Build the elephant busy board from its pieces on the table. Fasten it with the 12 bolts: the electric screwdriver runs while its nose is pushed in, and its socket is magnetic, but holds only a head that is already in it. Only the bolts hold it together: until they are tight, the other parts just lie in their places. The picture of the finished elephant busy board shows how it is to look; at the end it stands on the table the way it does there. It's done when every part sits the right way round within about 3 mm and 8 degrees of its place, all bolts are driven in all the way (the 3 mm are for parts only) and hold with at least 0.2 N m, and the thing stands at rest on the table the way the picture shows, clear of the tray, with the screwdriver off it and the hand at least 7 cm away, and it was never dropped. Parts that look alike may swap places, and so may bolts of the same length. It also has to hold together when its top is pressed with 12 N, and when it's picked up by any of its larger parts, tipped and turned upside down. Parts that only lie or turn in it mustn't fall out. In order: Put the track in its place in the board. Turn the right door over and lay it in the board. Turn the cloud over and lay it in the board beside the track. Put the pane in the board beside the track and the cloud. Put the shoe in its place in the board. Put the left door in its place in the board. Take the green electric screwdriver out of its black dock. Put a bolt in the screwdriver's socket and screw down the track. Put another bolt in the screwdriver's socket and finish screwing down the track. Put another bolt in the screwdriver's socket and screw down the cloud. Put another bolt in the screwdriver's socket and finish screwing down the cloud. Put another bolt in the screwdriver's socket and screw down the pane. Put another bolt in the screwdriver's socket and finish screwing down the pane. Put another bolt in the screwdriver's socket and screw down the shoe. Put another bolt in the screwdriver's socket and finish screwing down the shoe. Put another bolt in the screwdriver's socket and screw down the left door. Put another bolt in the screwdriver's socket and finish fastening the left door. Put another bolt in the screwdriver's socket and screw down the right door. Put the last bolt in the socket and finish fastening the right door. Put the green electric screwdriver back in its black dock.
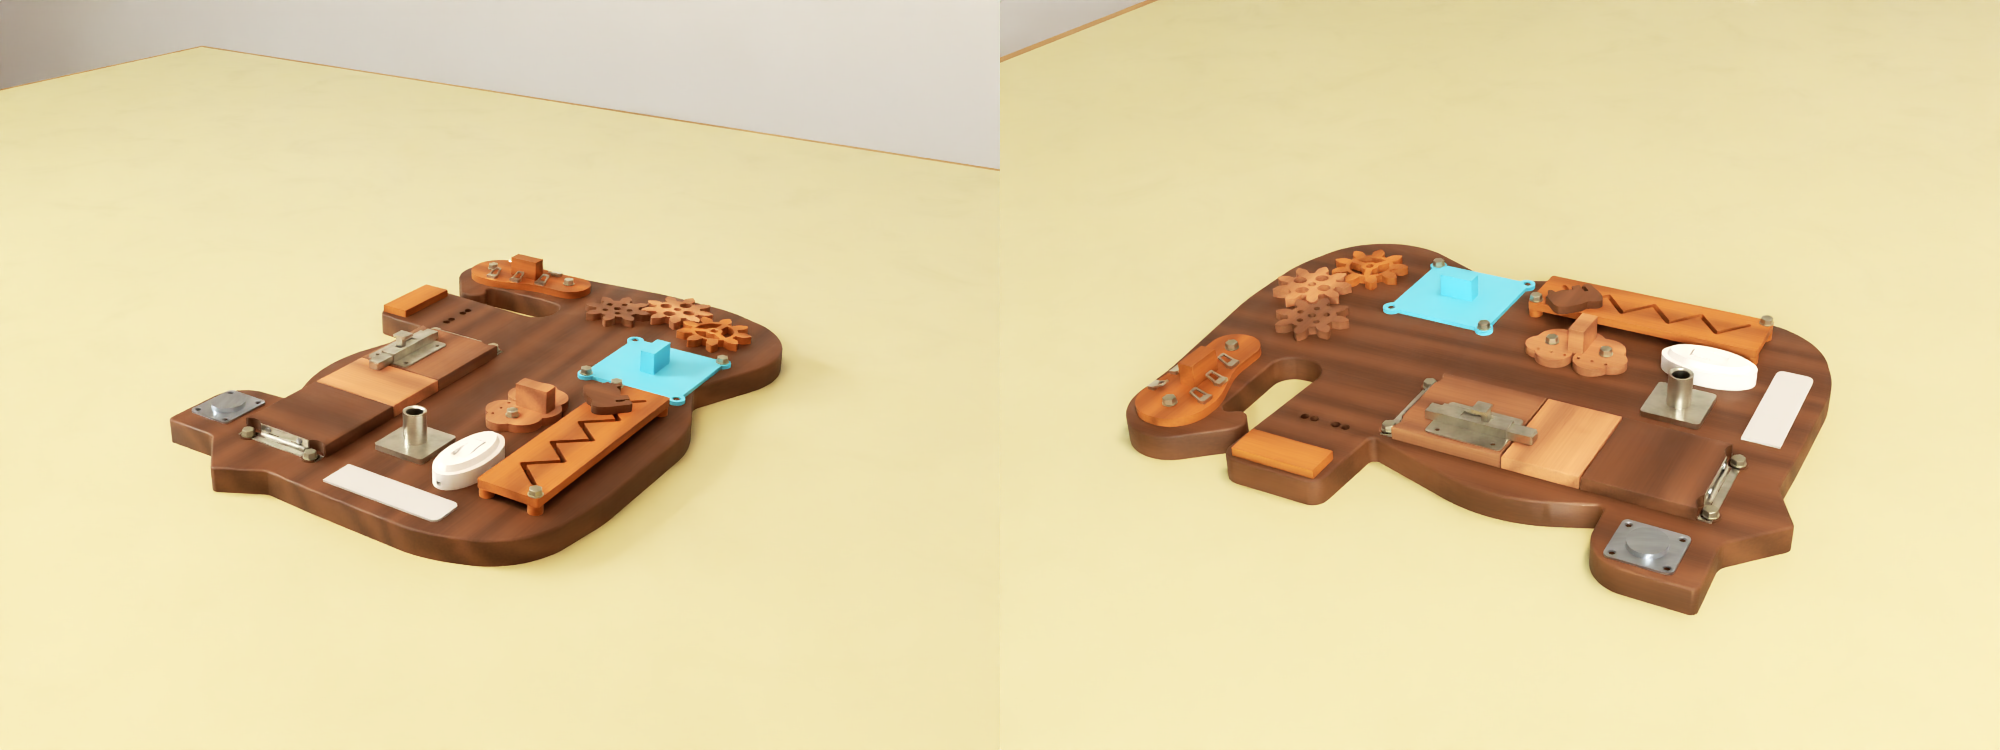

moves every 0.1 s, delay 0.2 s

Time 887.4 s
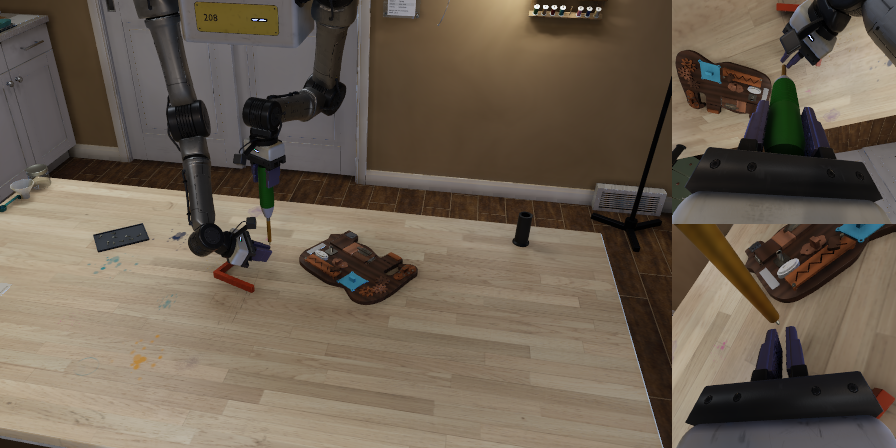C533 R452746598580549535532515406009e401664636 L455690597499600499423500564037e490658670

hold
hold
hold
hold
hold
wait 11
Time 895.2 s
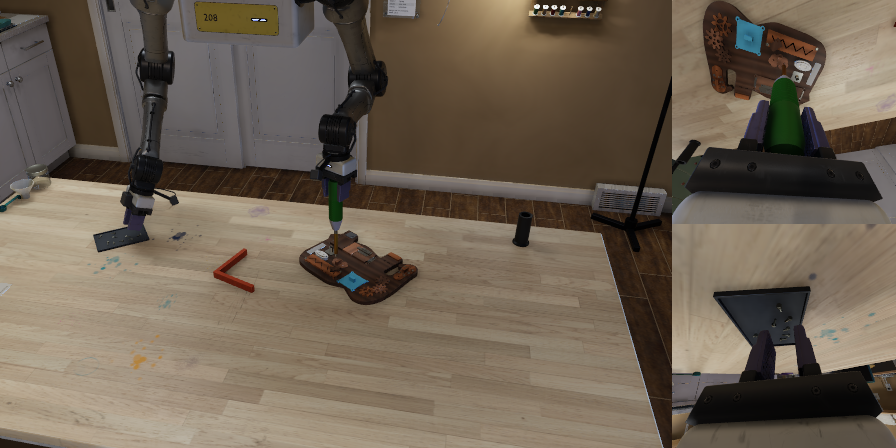C533 R347747635465591476558500419026e365650705 L499702599500600499423501564037e522650678

hold
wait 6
R500500500500500500483
R499504499500499500500 L500502500
R498509498500497500500 L499506501
R498512498500497500500 L499507501
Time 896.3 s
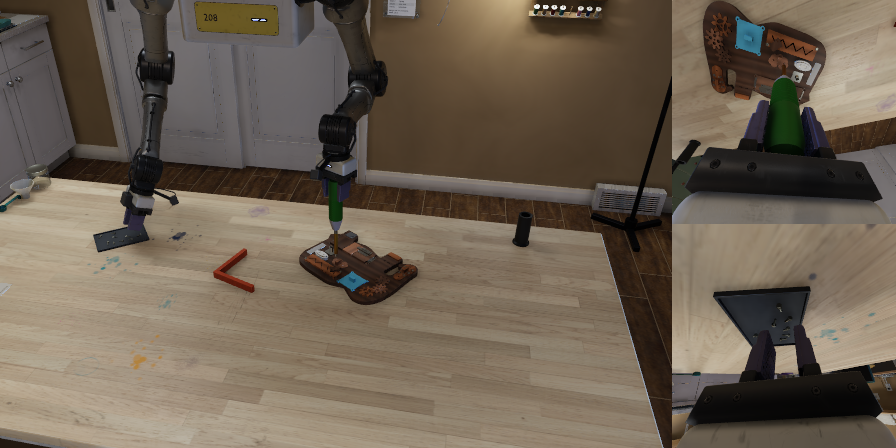C533 R347748634466591476558500419026e365650705 L499702599500600499423501564037e522650678

R500512499 L500504500
R502511499 L501502499
R502509500e500504494 L500502499
R500507501
R499505501500500500492 L499501500
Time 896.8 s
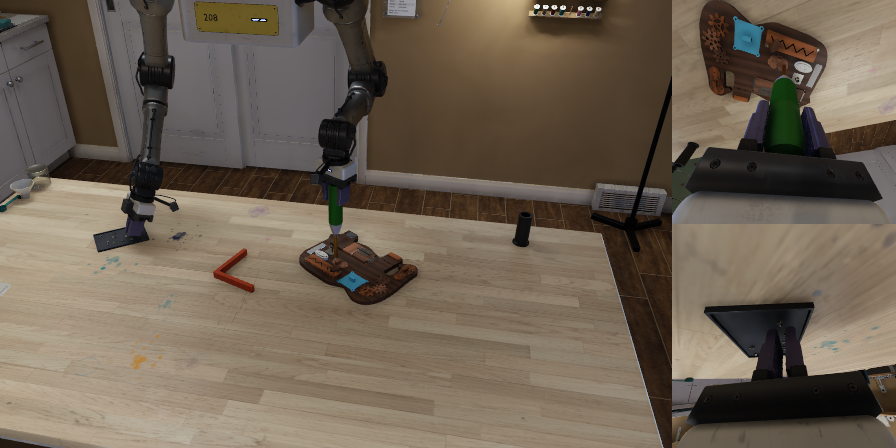C533 R347753634466591475561500420008e365652701 L499705599500600499423501564037e521651678

L500501499
L501502500
hold
hold
hold
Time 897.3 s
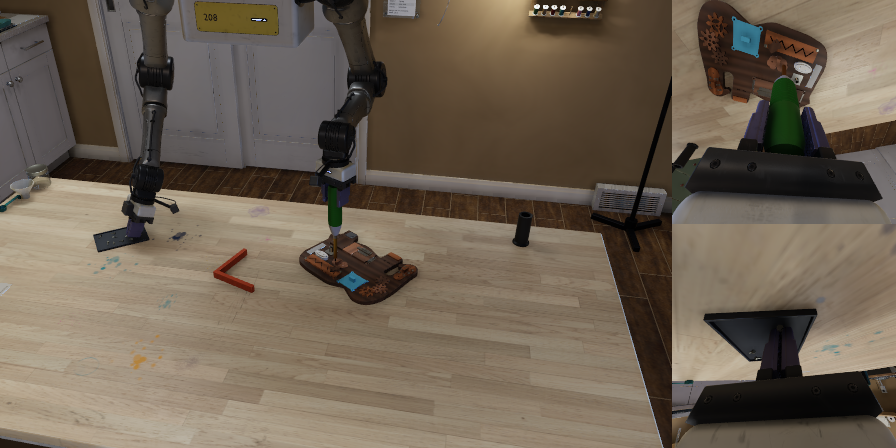C533 R347754634466591475561500420002e365652701 L499706599499600499423500564037e521651678

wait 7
L500499500
L501497500
L501496500
L501495500
hold
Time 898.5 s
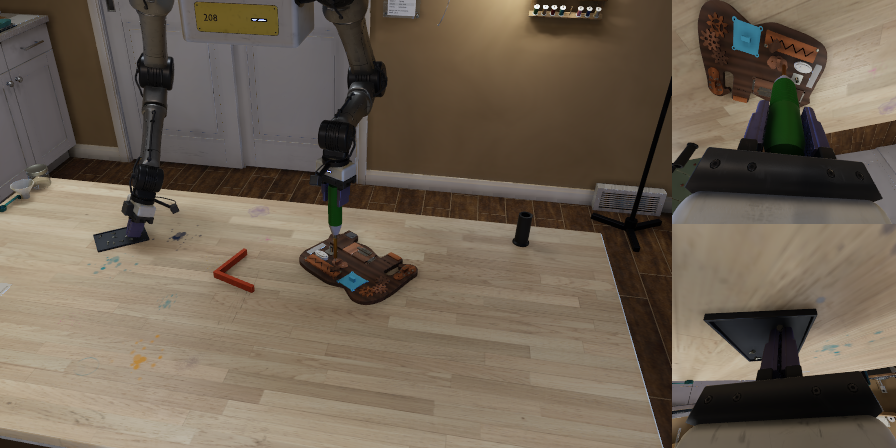C533 R347754634466591475561500420002e365653701 L499705599500600499423501564037e522651678

hold
L501498500
hold
hold
hold
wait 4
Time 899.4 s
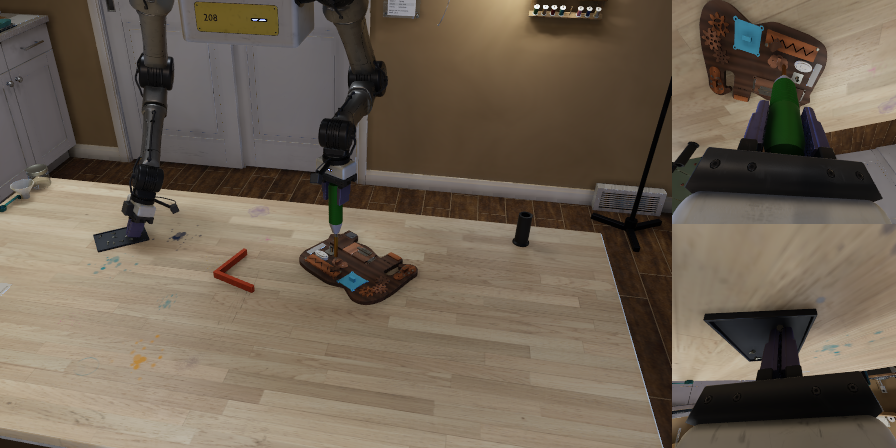C533 R347754634466591475561500420002e365652701 L499704599500600499423501564037e522650678

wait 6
L501499500
L501500500
L501501500
L501502500
L501502500
L501501500
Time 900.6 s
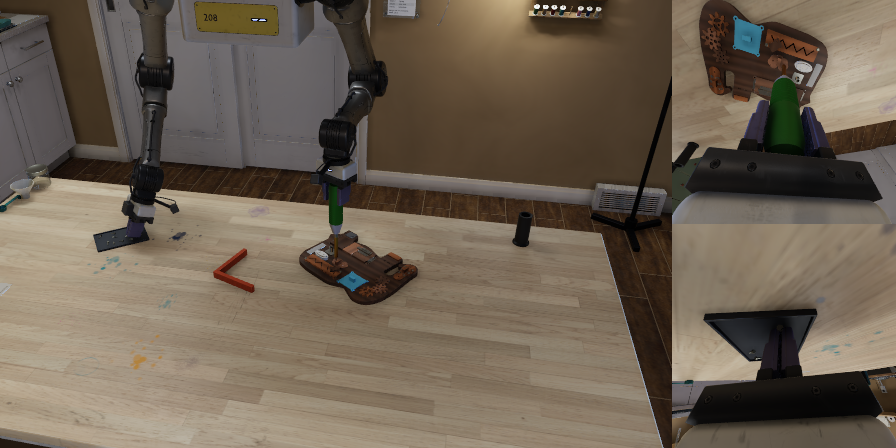C533 R347754634466591475561500420002e365652701 L499705599500600499423501564037e522650678

L500502500
hold
L500502500
hold
hold
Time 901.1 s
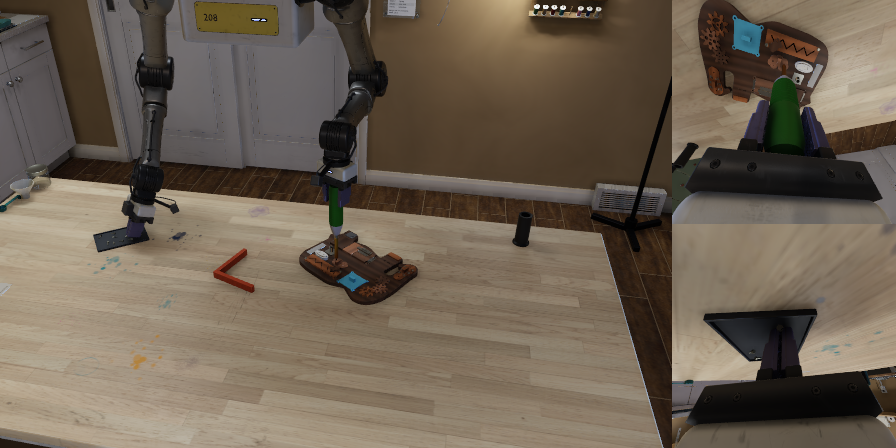C533 R347754634466591475561500420002e365652701 L499706599500600499423501564037e522650678

hold
hold
L501499499
L501496498
L500495498
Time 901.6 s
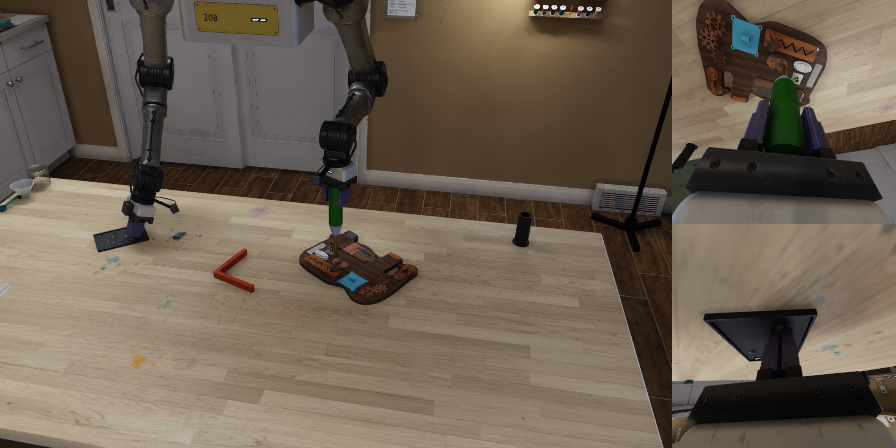C533 R347754634466591475561500420002e365652701 L499706600499600499423500564037e522651678

L500495500
hold
hold
hold
hold
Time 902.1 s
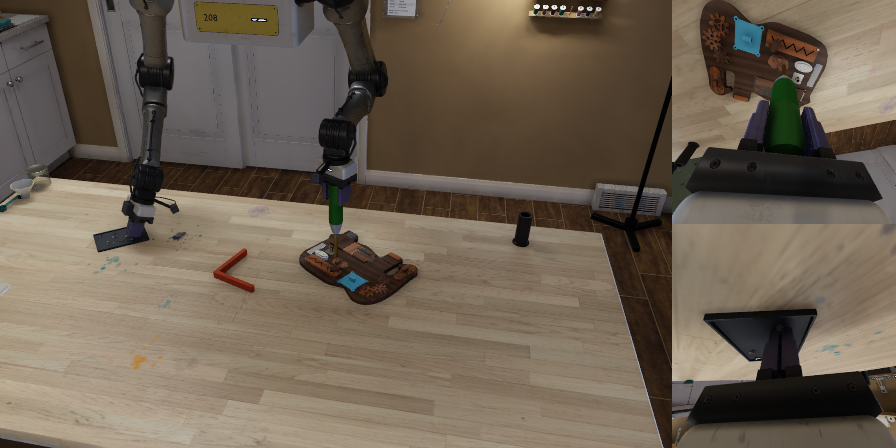C533 R347754634466591475561500420002e365653701 L499705599500600499423501564037e522650678

hold
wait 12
L500500500
hold
L500500500
L501501500
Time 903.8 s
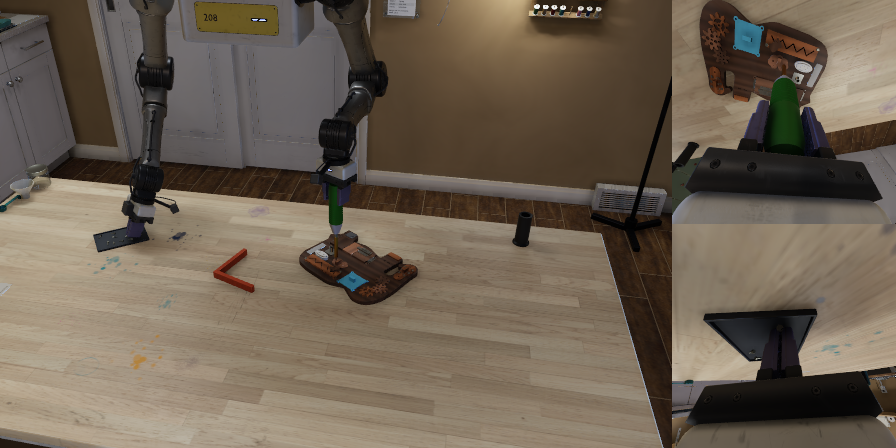C533 R347754634466591475561500420002e365652701 L499705599500600499423501564037e522650678

L501501500
L500501500
L500501500
hold
L500499499
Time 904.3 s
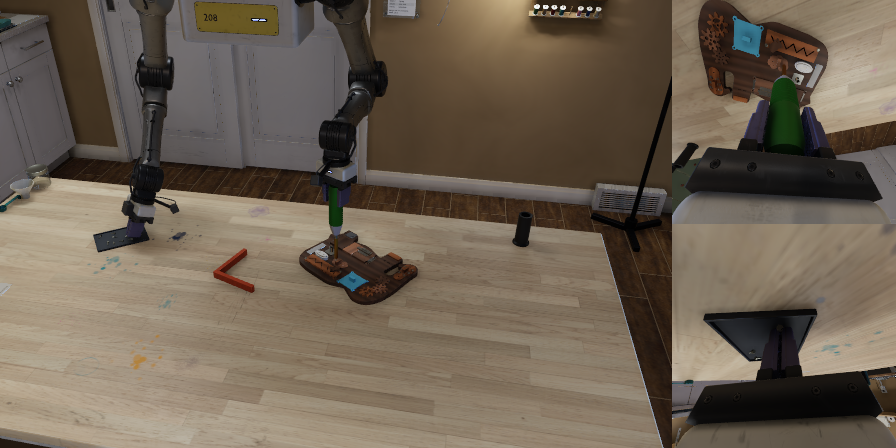C533 R347754634466591475561500420002e365652701 L499706599500600499423501564037e522651678

hold
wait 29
R501500500 L501499500
R501496500 L501500500
R501491500 L500502499
R502484499501500499500 L500503499
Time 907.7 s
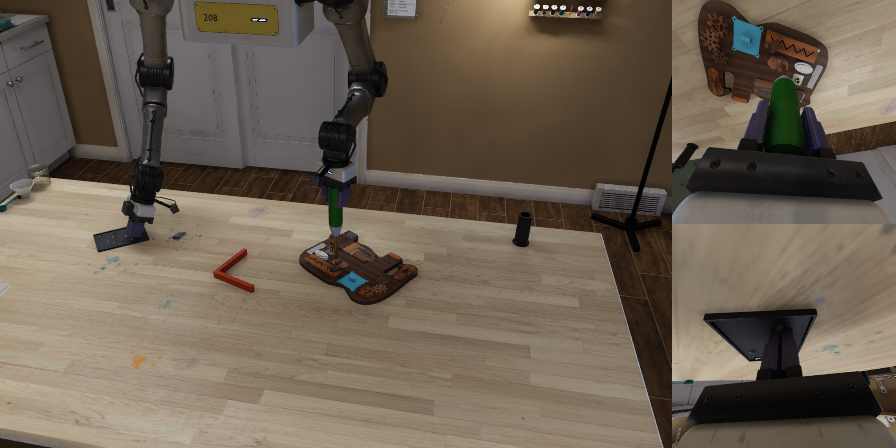C533 R347754634466591475561500420002e365652701 L499706599500600499423501564037e522651678

R507479496501501497500 L500504500
R516475493502502493500 L500503500
R526475491504502489500 L500503500
R536478488506503486500e490498499 L499503500
R544481486507504483500
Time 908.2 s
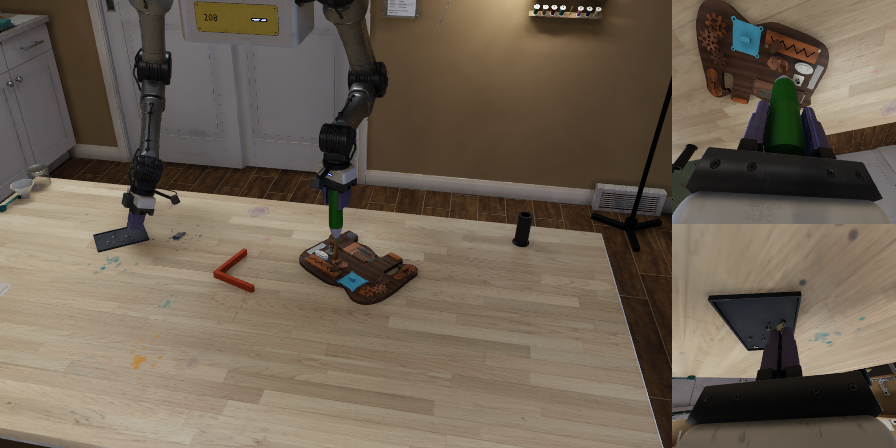C533 R352744632472593477559498419002e361649705 L499708599500600499423500564037e522651678

R548483484508504481500 L500502500
R550486483508505480500
R552489482509505481500 L500503500
R553492482510505481500
R552496482510505481500
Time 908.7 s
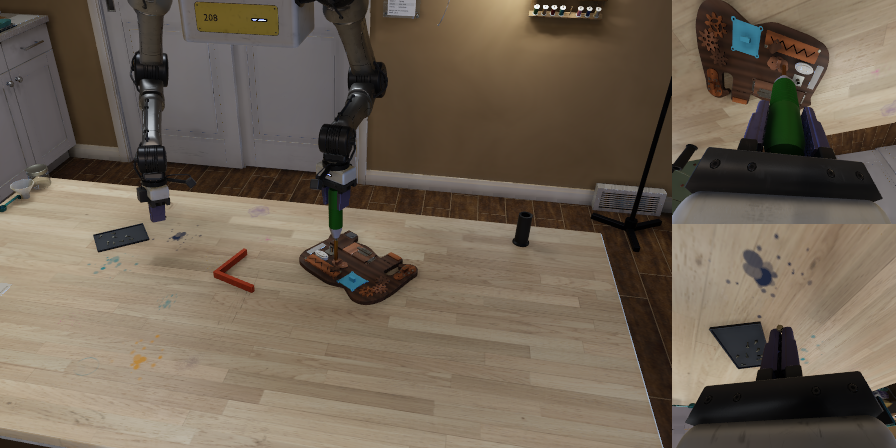C533 R376735625502600492551492414002e364653699 L499708599500600499423501564037e522651678

R551499482510505480500e518517471
R552499481511505481500 L500503501
R552500480512505481500
R553503480512504481500
R551506482512504482500
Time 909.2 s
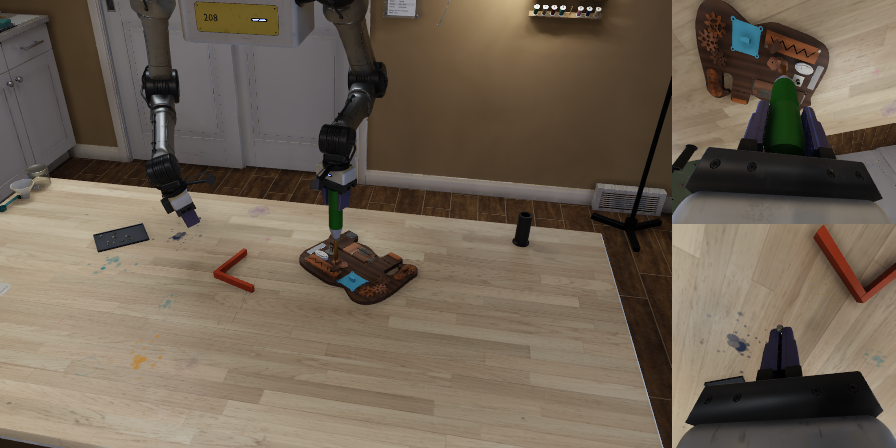C533 R404733615536593509540494409002e375662684 L499708599500600499423501564037e522651678

R549509482513504483500
R549513482513504483500
R549515481512503484500
R548515483512503485500
R543516485511502486500
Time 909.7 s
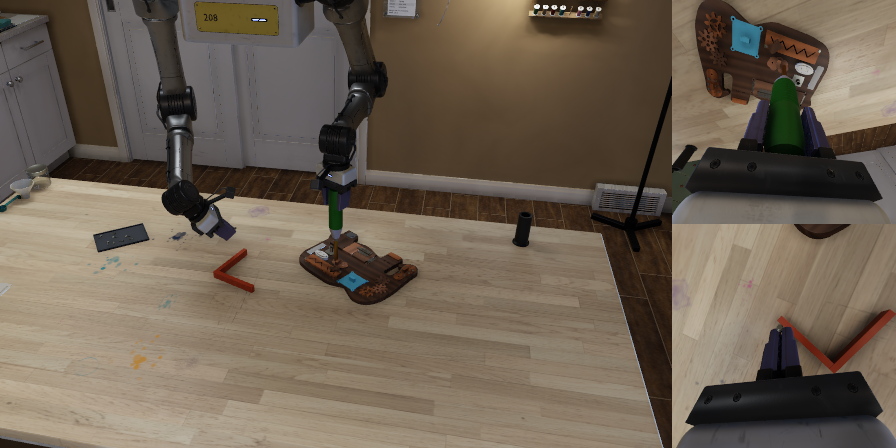C533 R431738606564572525533504406002e390667662 L499708599500600499423501564037e522651678

R535515487510502488500 L500503500
R526511489508501491500
R518506493506501494500 L500503501
R509503497
hold
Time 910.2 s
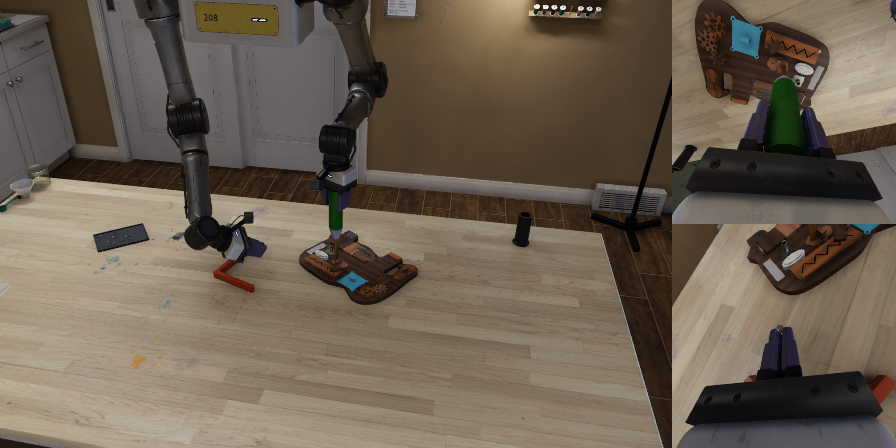C533 R450745599579551535532514406002e400665639 L499709599500600499423500564037e522651678

hold
hold
hold
hold
hold
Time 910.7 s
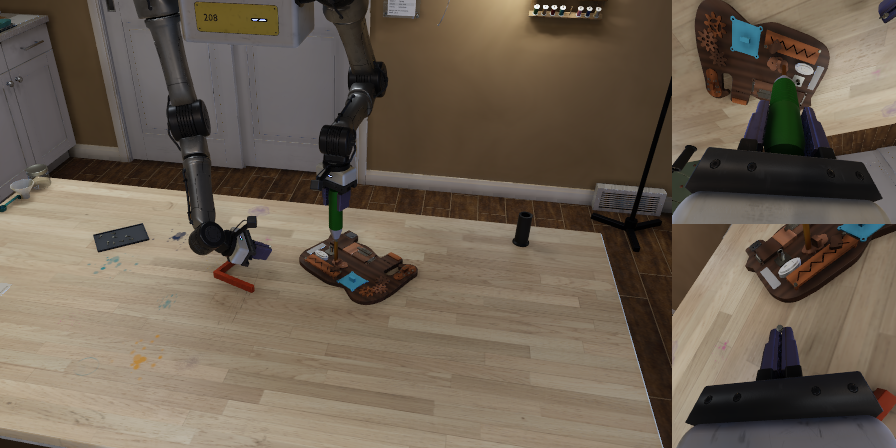C533 R452746598580550535532515406002e400665638 L499709599500600499423501564037e522651678

hold
hold
hold
hold
hold
